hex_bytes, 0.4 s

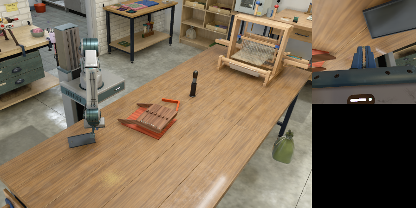R -306 1029 1271, -9 83 55, -99 -1 -15, 6. Base. Camera 1863, 2 55 83, 100 -4 0

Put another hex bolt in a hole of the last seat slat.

72E45482B786B6F70BFFD800800800
